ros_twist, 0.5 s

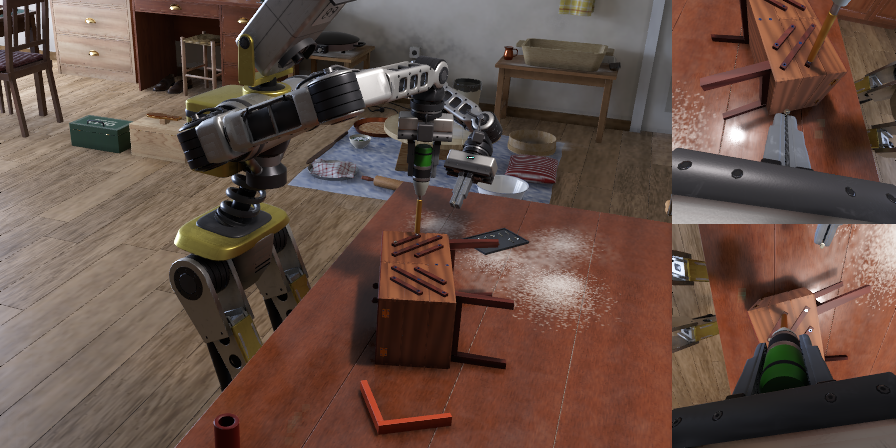R 368 96 304, 0 -1 -100, 91 41 0, 37. L 400 233 191, 0 -75 -66, -100 0 0, 2. Base. Camera 987 -1352 885, -45 79 -41, 86 50 2

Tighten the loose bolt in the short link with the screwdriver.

right_twist: {linear: {x: 0.002, y: 0.004, z: 0.004}, angular: {x: 0.01, y: 0.00, z: -0.02}}
right_gripper: {position: 0.000}
left_twist: {linear: {x: 0.000, y: 0.000, z: 0.000}, angular: {x: 0.00, y: 0.00, z: 0.00}}
left_gripper: {position: 0.000}
cmd_vel: {linear: {x: 0.000, y: 0.000}, angular: {z: 0.000}}
